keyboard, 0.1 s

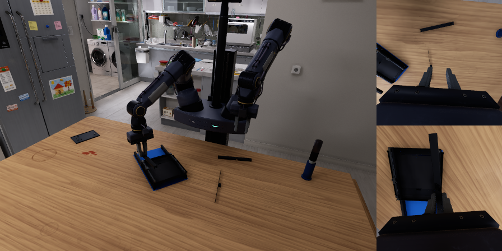R -201 600 868, 6 100 -5, -81 2 -58, 14. L 249 458 867, 0 100 0, 92 0 -39, 34. Base. Camera 723, 1 46 89, 100 -3 0

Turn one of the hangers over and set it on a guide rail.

R> a2 f11 i1 e1 j1 x14
